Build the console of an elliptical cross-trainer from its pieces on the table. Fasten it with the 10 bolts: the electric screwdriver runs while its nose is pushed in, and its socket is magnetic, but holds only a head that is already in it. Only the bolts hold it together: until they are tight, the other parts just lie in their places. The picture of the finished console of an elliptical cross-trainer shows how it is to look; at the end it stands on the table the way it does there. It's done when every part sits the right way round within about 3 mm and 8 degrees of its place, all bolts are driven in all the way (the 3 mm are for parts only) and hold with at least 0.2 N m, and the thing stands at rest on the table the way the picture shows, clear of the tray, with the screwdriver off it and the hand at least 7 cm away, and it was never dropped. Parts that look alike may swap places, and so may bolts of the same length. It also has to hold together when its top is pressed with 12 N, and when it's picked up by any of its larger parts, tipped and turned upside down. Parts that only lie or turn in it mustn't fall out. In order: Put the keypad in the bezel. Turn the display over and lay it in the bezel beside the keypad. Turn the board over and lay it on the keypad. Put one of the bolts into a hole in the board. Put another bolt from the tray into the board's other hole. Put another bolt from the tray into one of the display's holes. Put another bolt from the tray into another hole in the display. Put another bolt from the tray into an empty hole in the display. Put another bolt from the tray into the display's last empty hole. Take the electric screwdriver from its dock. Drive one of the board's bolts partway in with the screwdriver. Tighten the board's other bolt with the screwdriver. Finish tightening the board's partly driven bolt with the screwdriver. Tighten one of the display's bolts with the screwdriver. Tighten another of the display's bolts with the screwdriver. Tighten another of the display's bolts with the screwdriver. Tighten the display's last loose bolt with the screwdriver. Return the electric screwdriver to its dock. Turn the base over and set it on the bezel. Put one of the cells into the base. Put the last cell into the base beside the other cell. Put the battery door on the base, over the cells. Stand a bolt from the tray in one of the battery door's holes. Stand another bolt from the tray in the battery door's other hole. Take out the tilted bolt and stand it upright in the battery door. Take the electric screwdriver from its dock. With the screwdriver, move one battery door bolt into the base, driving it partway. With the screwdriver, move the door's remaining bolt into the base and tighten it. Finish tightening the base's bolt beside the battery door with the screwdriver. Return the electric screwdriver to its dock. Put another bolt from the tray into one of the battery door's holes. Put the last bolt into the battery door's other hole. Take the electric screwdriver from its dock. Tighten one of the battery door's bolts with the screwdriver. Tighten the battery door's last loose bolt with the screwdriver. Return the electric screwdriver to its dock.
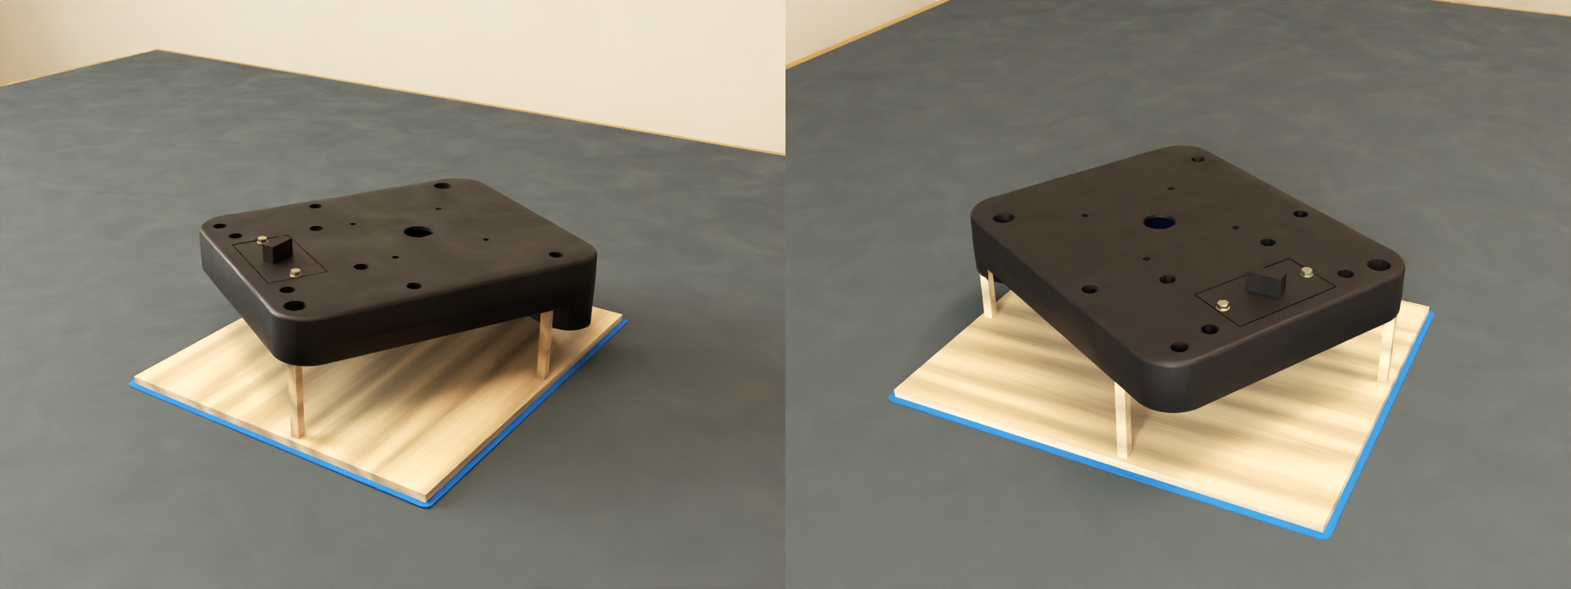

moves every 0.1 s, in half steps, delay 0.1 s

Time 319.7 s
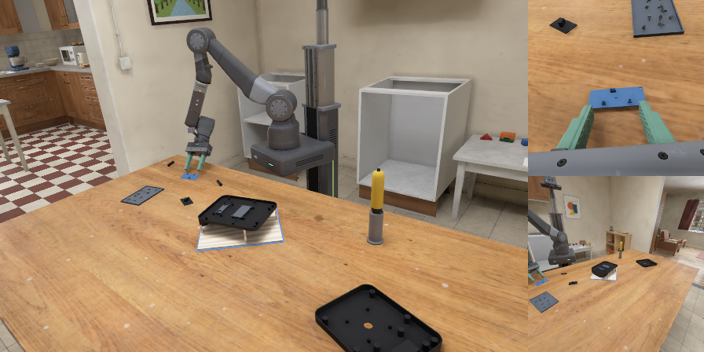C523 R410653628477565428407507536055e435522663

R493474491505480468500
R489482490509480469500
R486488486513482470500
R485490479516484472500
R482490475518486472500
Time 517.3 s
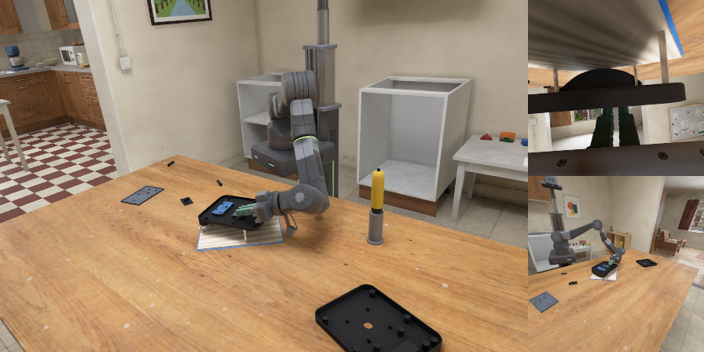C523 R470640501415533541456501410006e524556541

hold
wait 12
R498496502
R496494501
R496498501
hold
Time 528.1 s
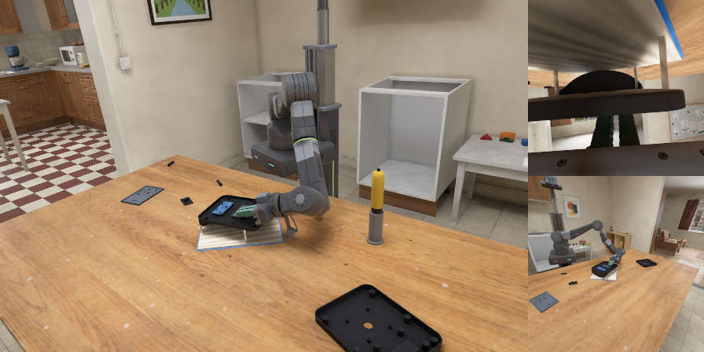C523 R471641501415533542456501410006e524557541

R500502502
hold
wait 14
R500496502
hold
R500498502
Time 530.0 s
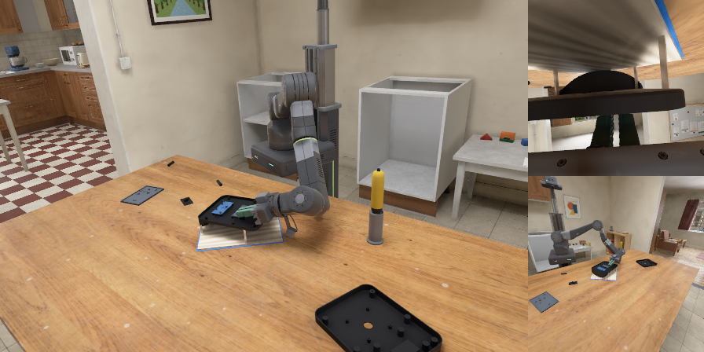C523 R471640501415533542456501410006e524557541

R500500502
hold
R502500502
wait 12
R500498500
R498496500
hold
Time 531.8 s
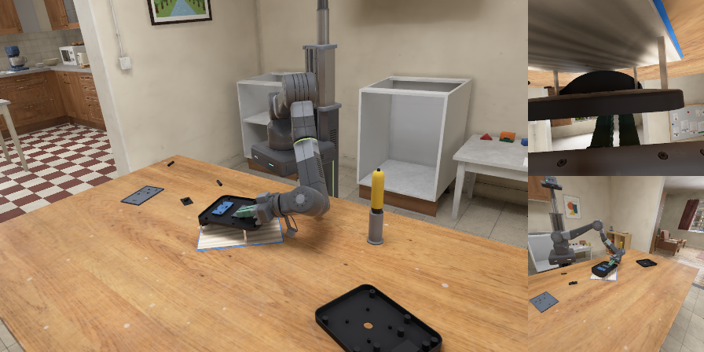C523 R471641500415533542456501410006e524557541

R500500502
R500502502
hold
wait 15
R501496504
hold
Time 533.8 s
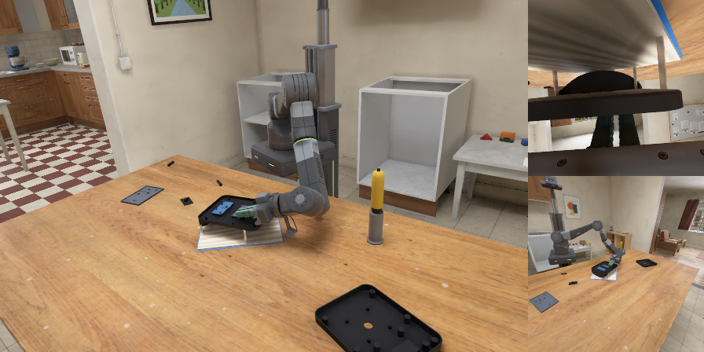C523 R471641500415533542456501410006e524558541

R501502504
hold
R500504502
hold
hold
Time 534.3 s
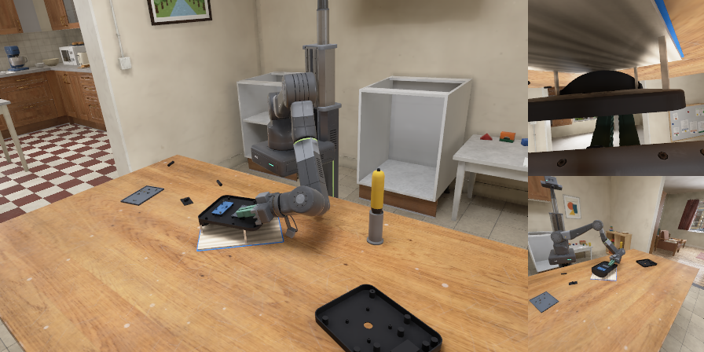C523 R471641501415533542456501410006e524557541

hold
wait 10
R499502504
R499502504500500498511
hold
hold
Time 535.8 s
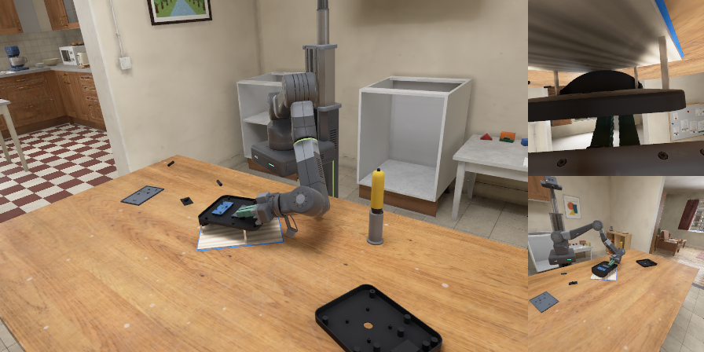C523 R471641501415532542456501410006e524557541

hold
R500496502
hold
R500496500
R500496500
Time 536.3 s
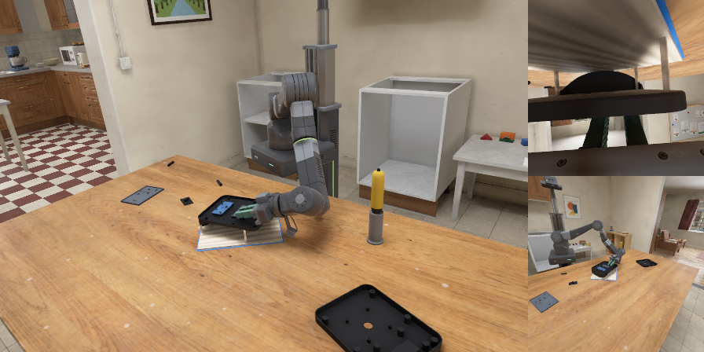C523 R471641501415533542456501410017e524557541

R500496502
hold
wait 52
R500496502
R500490502
R499484504
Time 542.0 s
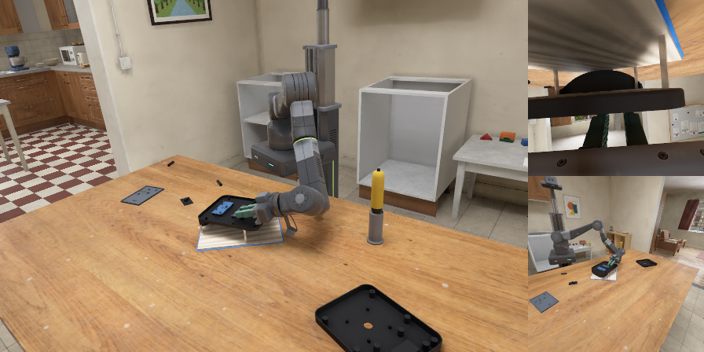C523 R471640501415533542456501410017e524557541

R499480504
R500482502498502500500
R500484502493508493500
R500486502490516488494
R500484500486520484500
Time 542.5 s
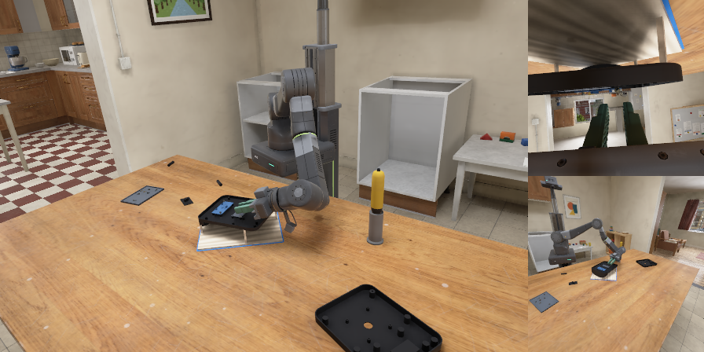C523 R471636501417536543454500411017e523553542

R502484500485522481500
R502488500485522481500
R502496500485522481500
R502506500485522479500
R504514501485520479500
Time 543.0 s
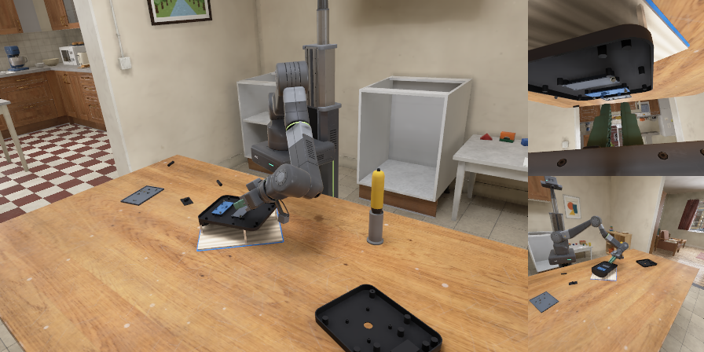C523 R471633500435555552436498423011e519549544

R502514500486518484500
R502510500488514486500
R502510502493508491500
R502508502
R502506502498500500500
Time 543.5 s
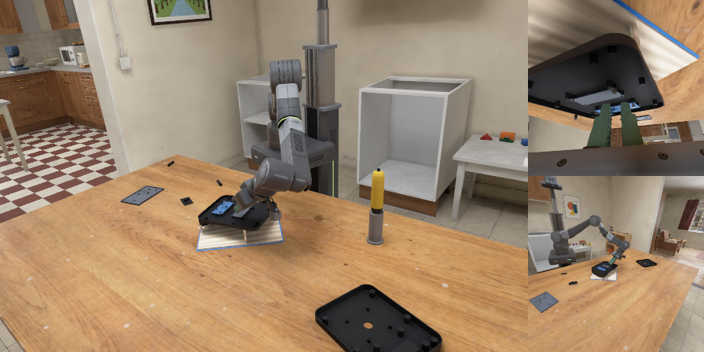C523 R471637500452569554426500433011e514547544

R500500502498500500500
hold
hold
R502498502
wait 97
R500498502500504500500
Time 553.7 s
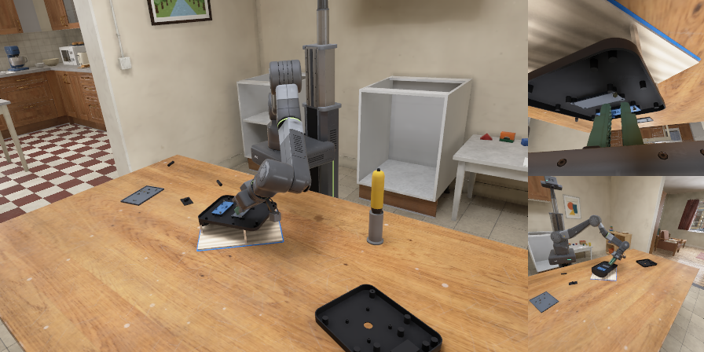C523 R472638500452570554425500433011e514548544

R499500504500512500500
R499500506500522500500
R501502506502526500500
R499504506502522500500
R499506506500514500500
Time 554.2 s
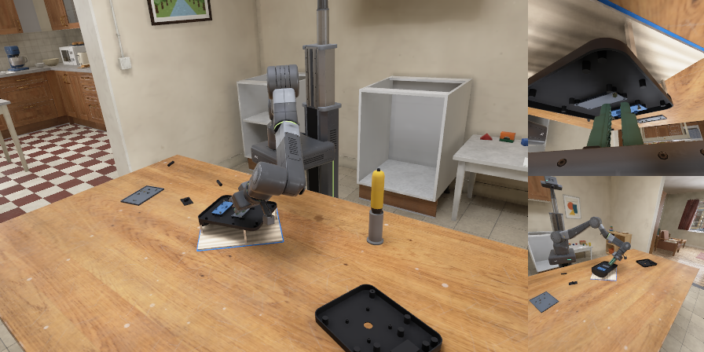C523 R471638500460569560417500445011e512552542

R499508506500510500500
R499508504
R500510502
hold
hold
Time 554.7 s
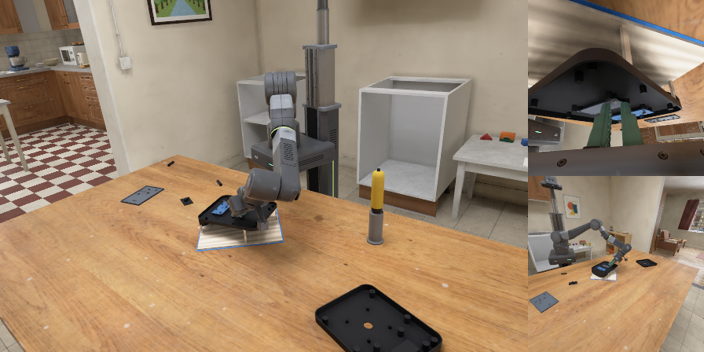C523 R471641501465569564412501452011e510555541

R499498504
hold
hold
R502498502
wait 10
R502500502
hold
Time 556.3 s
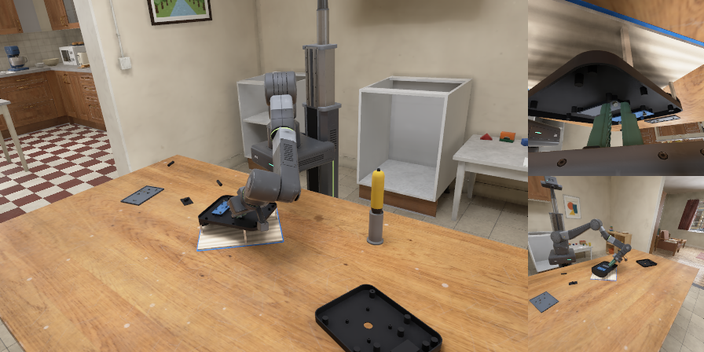C523 R471641501465569564413501452011e510555541

hold
R500498502
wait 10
R500498502500500502497
hold
R502498502
hold
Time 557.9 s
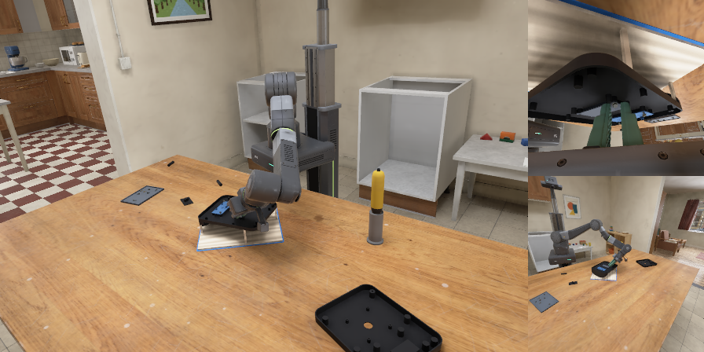C523 R471642501465569564413500452010e510556541

R502498502500500500497
hold
hold
R499498504498500500505
hold
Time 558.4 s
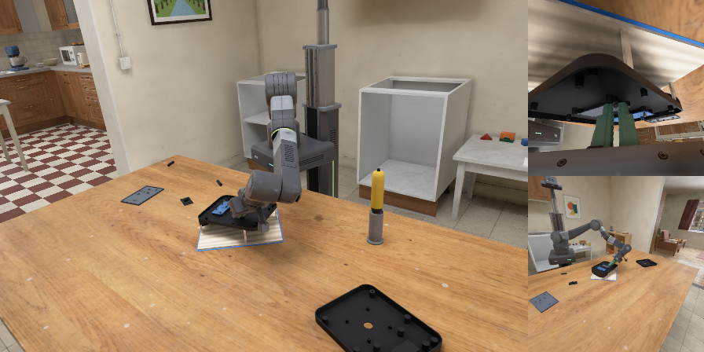C523 R471642501465568564413500452006e510556541

hold
hold
R500498502
hold
hold
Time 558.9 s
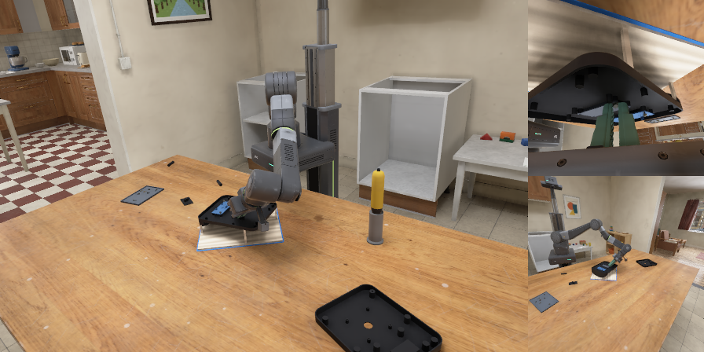C523 R471642501465569563413500452006e510555541

hold
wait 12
R502498502493500495500
R501498504483500489500
R499498504476500486500
R499496504472500484500
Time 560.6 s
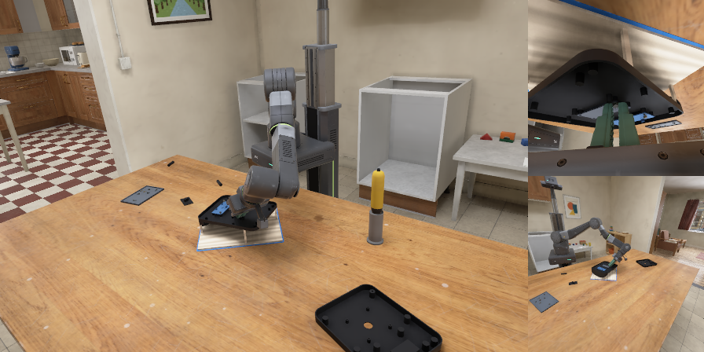C523 R471642501468574559412501452006e509551543

R499496504472500484500
R500498502476500486500
R502496502485500492500
R502492502493500495500
R500490502496500497500
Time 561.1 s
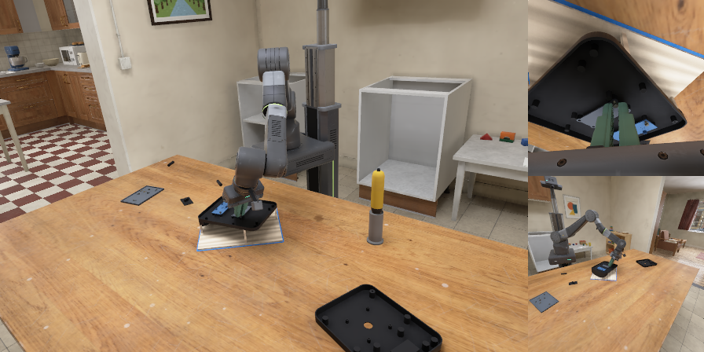C523 R471641501478588541413501451006e506538550

R500490502
R500492502
hold
hold
hold
R502498502
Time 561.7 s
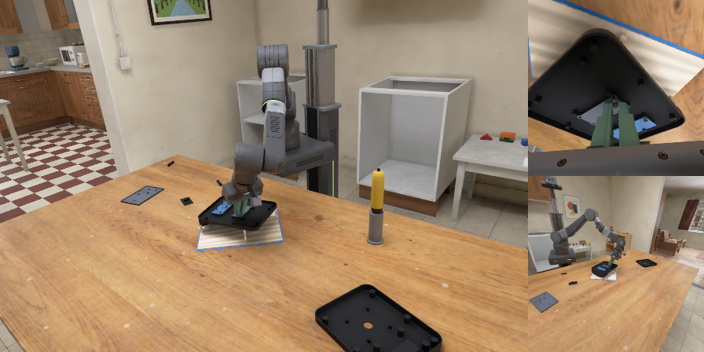C523 R471640501479589540413501451006e506536551

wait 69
R500494502
R500486502
R497478504498500498500
R493472507497502495500
R479468519495506491500
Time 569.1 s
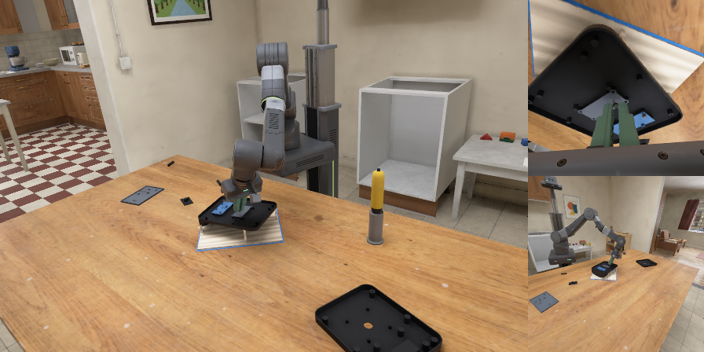C523 R470637501480590539413502452006e506534552

R455466542494508489500
R437466557492510487500
R430472562490512486500
R426480561490510486500
R424488563490508488500
